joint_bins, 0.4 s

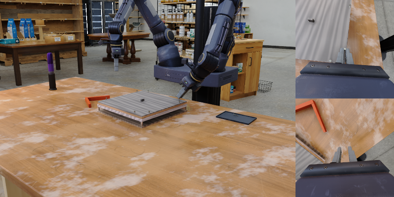R joints 1 27 -3 108 -27 46 55, 444 -250 147, 3 0 -100, -64 -77 -2, 21. L joints 14 45 -9 96 30 52 46, 464 202 73, -2 -63 -78, -100 3 1, 6. Torso joints 507. Base. Camera 1568 932 431, -74 -62 -27, -64 76 0

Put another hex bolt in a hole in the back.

128 128 128 128 128 128 128 50 128 130 128 127 128 127 127 0 128 128 128 128
